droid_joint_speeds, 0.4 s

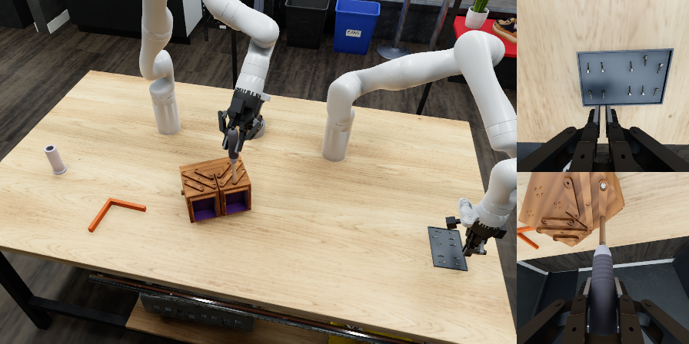R joints 47 27 -33 93 59 75 67, 415 43 295, 65 -14 -75, 23 97 1, 29. L joints -62 53 -29 78 28 56 116, 446 746 61, 0 0 -100, -100 -2 0, 8. Camera 1250 296 1046, -69 -15 -70, -22 98 1

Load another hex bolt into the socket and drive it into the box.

[0.00, 0.00, 0.00, 0.00, 0.00, 0.00, 0.00, 1.00, 0.00, 0.00, 0.00, 0.00, 0.00, 0.00, 0.00, 0.90]
